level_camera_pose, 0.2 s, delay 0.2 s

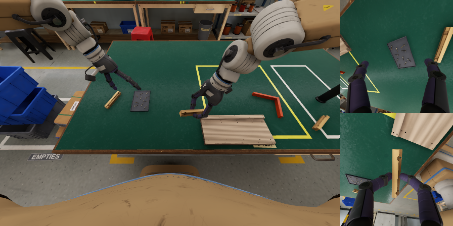R 99 385 254, -34 94 -7, 29 4 -95, 14, tips 0 -16 145, 0 15 146. L -199 365 370, 33 94 -2, -89 32 33, 126, tips 0 74 146, 0 -74 147. Base. Head 0 57. Camera 504, 0 84 54, 100 0 0
R525596313466594493529504405014t500500500i500500500 L450591342533594498411532533126t500500500i500500500 B500500500 E500500

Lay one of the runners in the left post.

R530599309478597495570512429000t500508497i500488496 L440594346522597498435516574126i500501500
